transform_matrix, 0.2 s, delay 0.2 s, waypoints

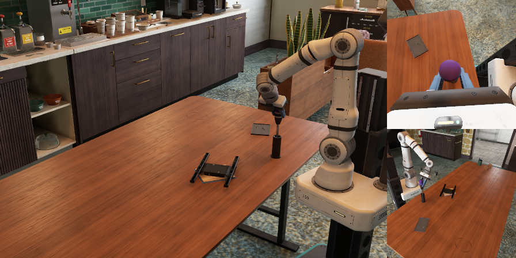R 10 -343 214, -60 -11 -79, -19 98 1, 37. Base. Camera 1498 866 930, -59 -71 -39, -77 64 0
matrix: -0.776 -0.193 -0.600 0.010 -0.158 0.981 -0.111 -0.343 0.611 0.009 -0.792 0.214; gripper: 0.037
base: 0.000 0.000 0.000

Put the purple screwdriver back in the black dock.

matrix: -0.772 -0.211 -0.600 0.009 -0.173 0.977 -0.122 -0.343 0.612 0.009 -0.791 0.168; gripper: 0.027
base: 0.001 0.000 0.000
